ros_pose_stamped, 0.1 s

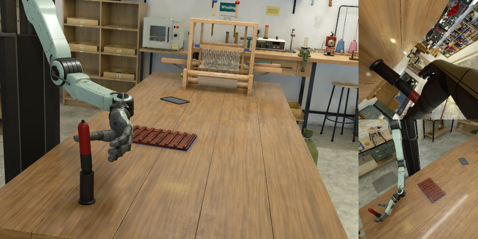R 831 93 158, 48 -87 -9, 87 49 -11, 115, tips 20 -13 148, 27 125 149, 5 125 150, -16 127 146. Base. Camera 1913 -158 566, -87 40 -28, 40 91 7
pose: {position: {x: 0.8309, y: 0.0932, z: 0.1583}, orientation: {x: 0.341, y: 0.654, z: -0.374, w: 0.562}}
gripper: {position: 0.1152}
thumb: {thumb_x: 0.0199, thumb_y: -0.0127, thumb_z: 0.1476}
index: {index_x: 0.0273, index_y: 0.1253, index_z: 0.1490}
middle: {middle_x: 0.0054, middle_y: 0.1255, middle_z: 0.1496}
ring: {ring_x: -0.0161, ring_y: 0.1265, ring_z: 0.1457}
base: {forward: 0.0000, left: 0.0000, turn_left: 0.000}

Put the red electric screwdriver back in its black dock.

pose: {position: {x: 0.8218, y: 0.1100, z: 0.1623}, orientation: {x: 0.341, y: 0.653, z: -0.376, w: 0.562}}
thumb: {thumb_x: 0.0197, thumb_y: -0.0128, thumb_z: 0.1477}
index: {index_x: 0.0273, index_y: 0.1251, index_z: 0.1498}
middle: {middle_x: 0.0055, middle_y: 0.1256, middle_z: 0.1504}
ring: {ring_x: -0.0160, ring_y: 0.1267, ring_z: 0.1456}
base: {forward: 0.0001, left: 0.0000, turn_left: 0.000}
